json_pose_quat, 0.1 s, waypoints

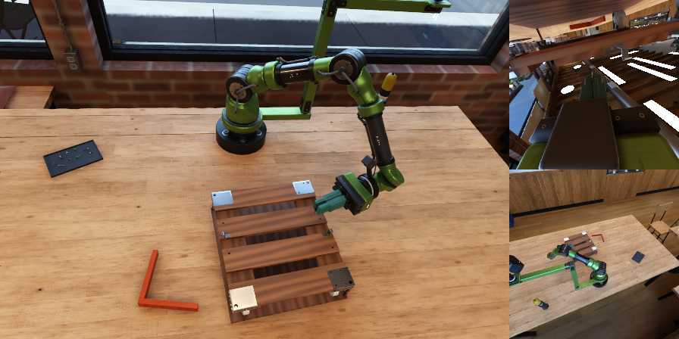R 390 153 128, 33 -94 -6, 95 33 0, 6. Camera 837 -120 778, -66 14 -74, 12 99 8
{"arm": {"position": [0.390, 0.153, 0.128], "rotation": [0.558, 0.423, 0.593, -0.398], "gripper": 0.006}}

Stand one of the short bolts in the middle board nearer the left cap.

{"arm": {"position": [0.389, 0.173, 0.110], "rotation": [0.578, 0.404, 0.589, -0.395], "gripper": 0.000}}
